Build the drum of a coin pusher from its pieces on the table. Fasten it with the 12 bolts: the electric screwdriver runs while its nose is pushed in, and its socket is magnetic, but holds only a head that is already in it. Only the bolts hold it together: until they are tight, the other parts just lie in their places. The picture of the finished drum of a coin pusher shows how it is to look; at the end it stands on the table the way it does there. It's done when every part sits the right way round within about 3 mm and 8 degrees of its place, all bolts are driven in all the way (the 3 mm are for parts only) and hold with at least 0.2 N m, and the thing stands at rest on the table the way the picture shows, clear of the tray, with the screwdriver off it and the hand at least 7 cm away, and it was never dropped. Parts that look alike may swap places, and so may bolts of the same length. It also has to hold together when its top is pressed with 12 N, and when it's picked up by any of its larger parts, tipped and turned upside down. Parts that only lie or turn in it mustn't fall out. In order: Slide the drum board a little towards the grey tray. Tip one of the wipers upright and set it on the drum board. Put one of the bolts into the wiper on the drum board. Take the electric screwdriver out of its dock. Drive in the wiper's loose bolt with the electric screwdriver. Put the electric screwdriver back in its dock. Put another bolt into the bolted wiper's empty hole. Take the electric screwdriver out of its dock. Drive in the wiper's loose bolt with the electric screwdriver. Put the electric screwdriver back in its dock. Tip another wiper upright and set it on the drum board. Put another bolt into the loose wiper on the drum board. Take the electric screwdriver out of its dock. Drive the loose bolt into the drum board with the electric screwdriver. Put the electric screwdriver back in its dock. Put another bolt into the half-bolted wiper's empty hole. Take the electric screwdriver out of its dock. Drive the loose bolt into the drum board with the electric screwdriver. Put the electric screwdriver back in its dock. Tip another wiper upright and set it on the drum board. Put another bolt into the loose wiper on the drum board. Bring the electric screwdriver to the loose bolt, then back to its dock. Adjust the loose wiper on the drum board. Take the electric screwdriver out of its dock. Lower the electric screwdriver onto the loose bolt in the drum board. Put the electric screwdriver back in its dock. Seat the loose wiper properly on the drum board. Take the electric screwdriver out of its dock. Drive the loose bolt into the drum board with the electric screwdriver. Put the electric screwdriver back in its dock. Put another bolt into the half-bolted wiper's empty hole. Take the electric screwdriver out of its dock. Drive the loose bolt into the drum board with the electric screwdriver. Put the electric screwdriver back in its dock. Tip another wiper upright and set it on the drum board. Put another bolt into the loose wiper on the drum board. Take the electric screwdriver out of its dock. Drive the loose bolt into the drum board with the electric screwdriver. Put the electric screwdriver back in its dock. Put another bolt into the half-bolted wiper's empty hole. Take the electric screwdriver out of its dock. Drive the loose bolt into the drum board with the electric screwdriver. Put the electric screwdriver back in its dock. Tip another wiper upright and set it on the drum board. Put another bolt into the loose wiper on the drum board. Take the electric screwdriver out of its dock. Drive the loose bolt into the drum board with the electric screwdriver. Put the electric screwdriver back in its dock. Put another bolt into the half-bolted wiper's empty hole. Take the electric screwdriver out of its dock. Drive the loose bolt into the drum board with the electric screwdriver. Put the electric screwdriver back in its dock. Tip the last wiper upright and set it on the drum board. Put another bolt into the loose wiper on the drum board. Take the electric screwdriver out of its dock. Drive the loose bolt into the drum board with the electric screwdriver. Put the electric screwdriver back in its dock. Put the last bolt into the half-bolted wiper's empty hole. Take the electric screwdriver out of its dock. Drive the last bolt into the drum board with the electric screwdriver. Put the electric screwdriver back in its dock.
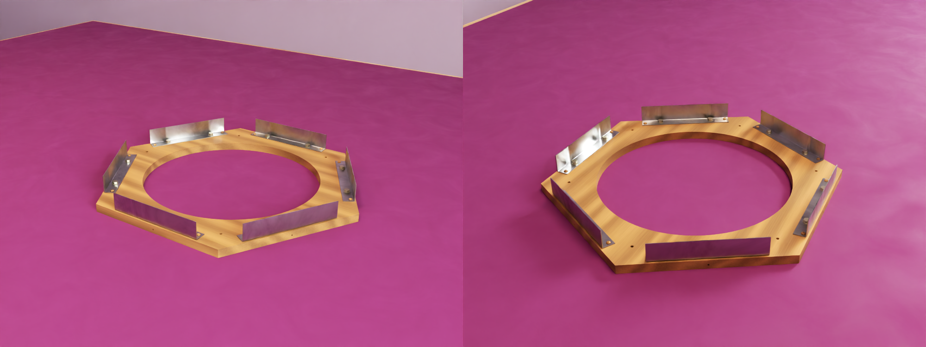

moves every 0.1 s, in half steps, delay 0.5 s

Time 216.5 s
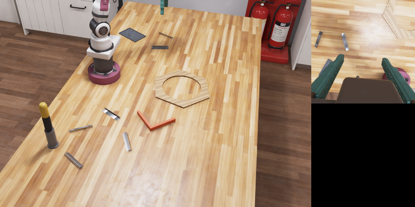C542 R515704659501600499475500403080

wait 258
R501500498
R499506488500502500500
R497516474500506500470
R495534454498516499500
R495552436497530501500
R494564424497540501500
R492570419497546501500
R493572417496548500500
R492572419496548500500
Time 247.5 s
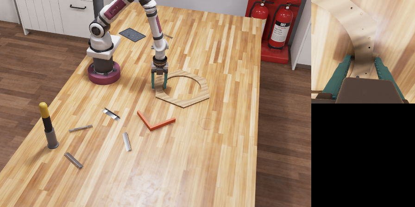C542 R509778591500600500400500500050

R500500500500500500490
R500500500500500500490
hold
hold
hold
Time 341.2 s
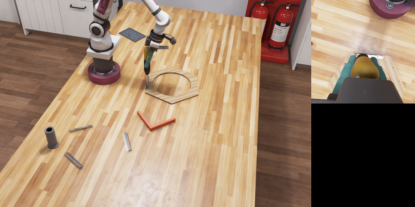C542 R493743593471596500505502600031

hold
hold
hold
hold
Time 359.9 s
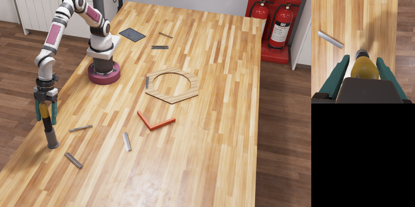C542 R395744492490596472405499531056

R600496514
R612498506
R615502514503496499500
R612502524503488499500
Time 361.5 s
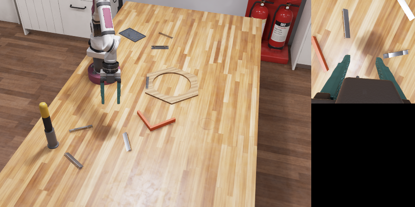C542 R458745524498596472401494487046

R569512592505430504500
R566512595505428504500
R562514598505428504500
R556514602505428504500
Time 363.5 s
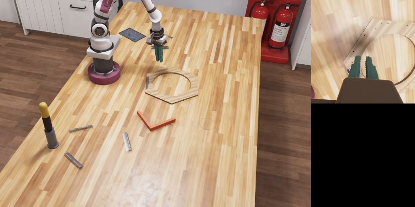C542 R511758627510599498589490456010

R474512612500434504500
R467512613500436504500
R460514612501438503500
R456514607501440503500
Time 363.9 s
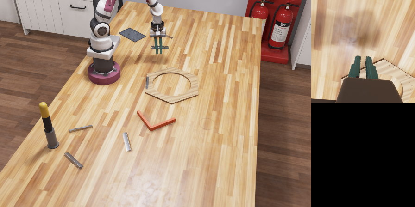C542 R510760647508600500600492499010

R450512605499444502500
R445512602499448502500
R438512599499452502500
R433512595501456503500
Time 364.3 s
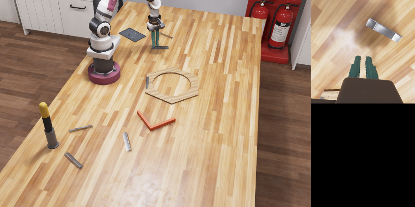C542 R503763673505600500587496549010

R427512589501462503500
R422510585501470503500
R418508581501480503500
R414508574501488503500
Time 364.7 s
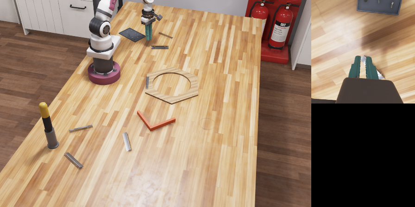C542 R493766694504600499562498578010

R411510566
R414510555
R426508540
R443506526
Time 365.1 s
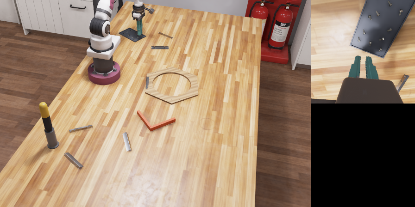C542 R478768712504600498541500591010

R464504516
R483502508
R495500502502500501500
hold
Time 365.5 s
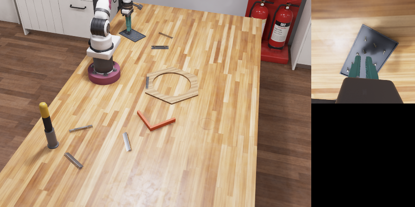C542 R461770724504600498538500592010

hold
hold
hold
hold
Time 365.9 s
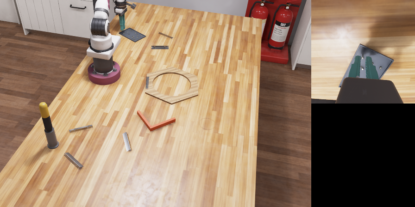C542 R454771727503600499538500592010

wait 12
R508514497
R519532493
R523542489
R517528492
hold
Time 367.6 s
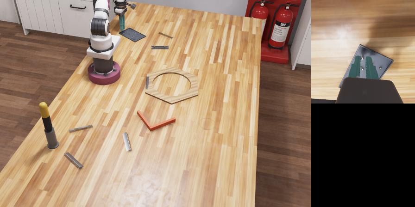C542 R454770727503600499538499592010

hold
R500500500
hold
hold
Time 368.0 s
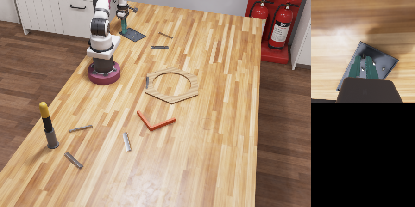C542 R458777725503600499538500592010

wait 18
R500500500500500500490
hold
hold
hold
hold
hold
hold
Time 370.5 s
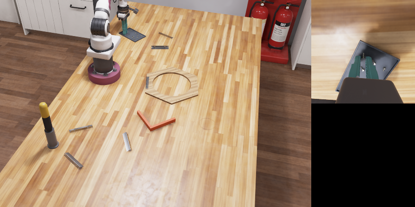C542 R458777725503600499538499592007

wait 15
R503486499
R510470498
R527462480494508499500
R548464454485518499500
R558470433473536501500
R559476417464550501500
R554480408458560500500
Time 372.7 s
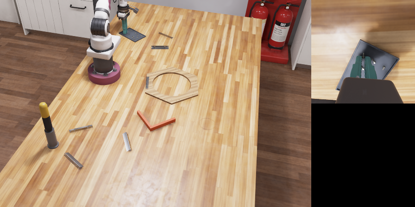C542 R459774725503600500538499592006

R550484409455562501500
R546488407454562503500
R543492405454562503500
R540492406456564504500
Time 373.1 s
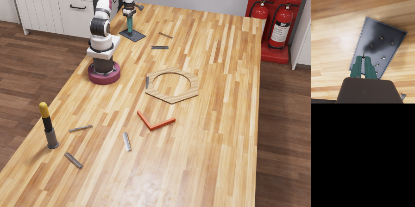C542 R470768713500599484558513580006

R537490407455564505500
R535490404457562506500
R533492403457562506500
R531494402456562508500
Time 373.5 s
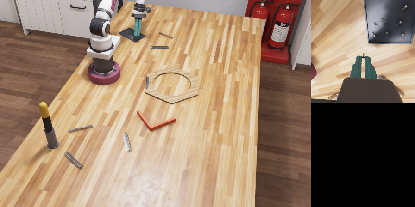C542 R480765694485590459585533541006

R530496404455562510500
R528496403457562511500
R527496405457562511500
R526496404459562512500
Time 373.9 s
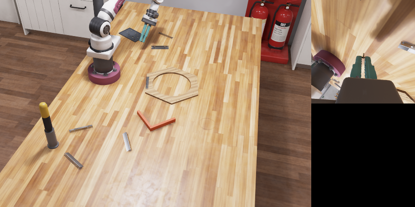C542 R487763674460575447591541489006

R524498403458562513500
R520500401460560514500
R519502403462558515500
R516502401462556515500
